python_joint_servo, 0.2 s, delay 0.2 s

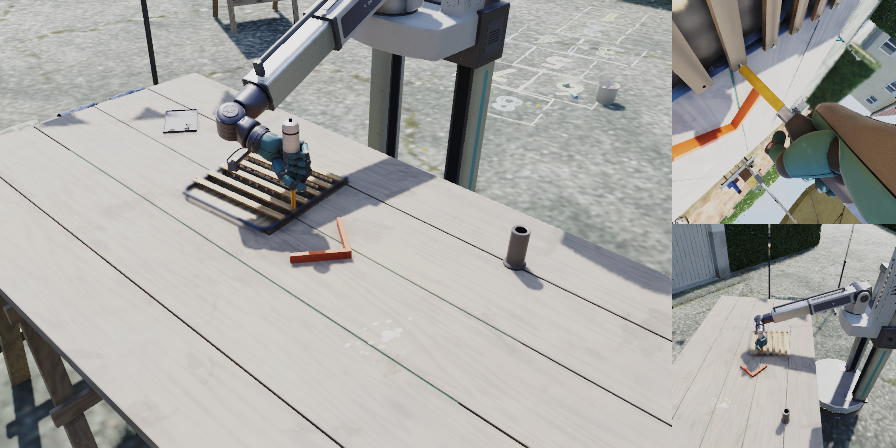R joints -8 72 248 73 -87 152, 724 318 127, 42 90 -14, -88 37 -30, 0, tips 36 65 102, 19 31 73, 6 29 74, -8 26 69, -21 27 69. Torso joints 691. Base. Camera 1573 1208 853, -61 -56 -56, -68 73 1
arm.servo_j([-0.148, 1.250, 0.248, 1.270, -1.519, 2.653])
arm.gripper.move(0.000)
arm.move_thumb(0.036, 0.065, 0.102)
arm.move_index(0.019, 0.031, 0.073)
arm.move_middle(0.006, 0.029, 0.074)
arm.move_ring(-0.008, 0.026, 0.069)
arm.move_little(-0.021, 0.027, 0.069)
torso.move(0.691)
base.move(0.000, 0.000, 0.000)

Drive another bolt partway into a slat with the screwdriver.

arm.servo_j([-0.144, 1.249, 0.245, 1.270, -1.521, 2.645])
arm.move_thumb(0.034, 0.066, 0.102)
arm.move_index(0.020, 0.032, 0.064)
arm.move_middle(0.006, 0.030, 0.073)
arm.move_ring(-0.009, 0.029, 0.052)
arm.move_little(-0.018, 0.028, 0.047)
